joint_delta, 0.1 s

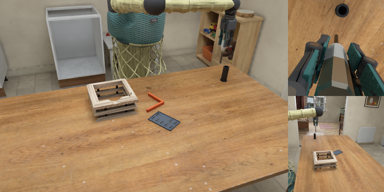R joints 100 4 85 91 -80 -86 -7, 647 259 287, 0 0 -100, 100 7 0, 31. Torso joints 670. Base. Camera 1705 -862 816, -74 39 -54, 46 89 1

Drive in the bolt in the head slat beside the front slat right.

R502556500548498498487490 B500500500
